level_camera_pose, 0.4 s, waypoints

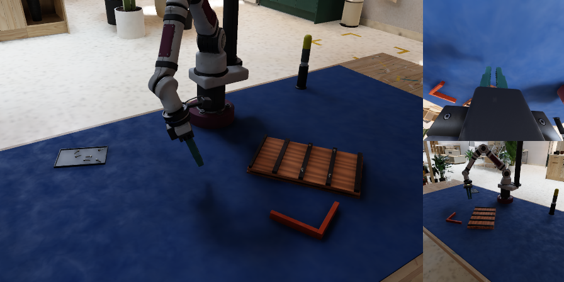R -31 591 852, 34 94 5, -19 2 98, 10. Camera 653, 0 53 85, 100 -1 0
R492648463534594505481502598010

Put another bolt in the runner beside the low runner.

R452647472490600499494500600010
